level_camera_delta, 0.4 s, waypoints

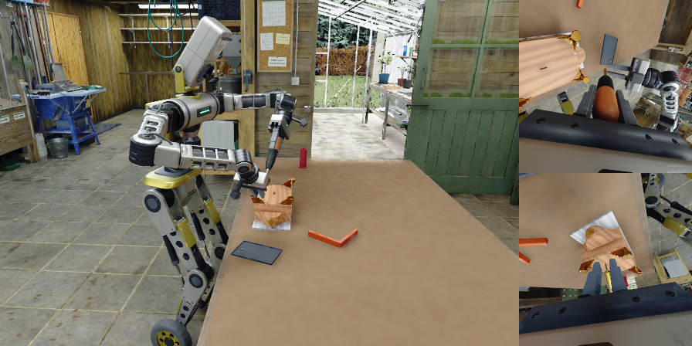R -1 490 1196, 26 77 59, -92 0 40, 16. L 56 358 1320, -27 75 -61, -35 -66 -66, 34. Base. Camera 646, 0 32 95, 100 0 0

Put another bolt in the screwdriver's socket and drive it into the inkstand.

R485510470485466494500 L485477503525487497490 B500500500
